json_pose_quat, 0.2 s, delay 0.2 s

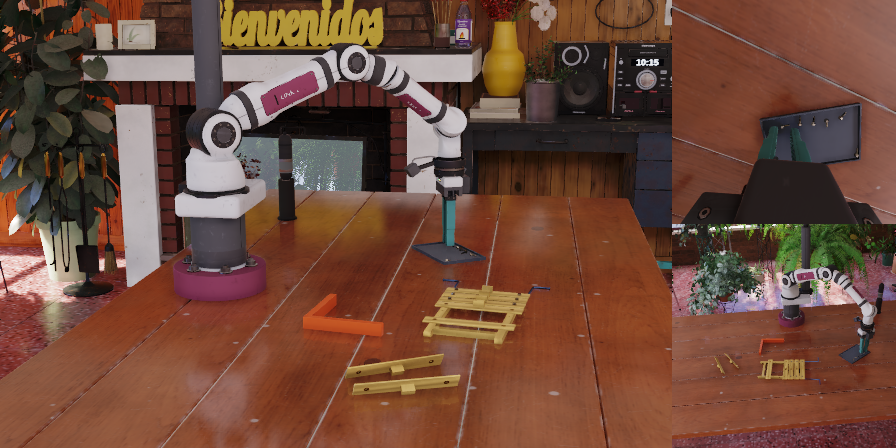R 390 352 21, 0 -1 -100, 31 -95 1, 18. Camera 556 -1611 514, -20 95 -23, 98 20 -1
{"arm": {"position": [0.390, 0.352, 0.021], "rotation": [0.003, 0.987, 0.159, 0.001], "gripper": 0.018}}

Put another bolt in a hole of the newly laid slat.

{"arm": {"position": [0.391, 0.351, 0.017], "rotation": [0.003, 0.987, 0.159, 0.002]}}
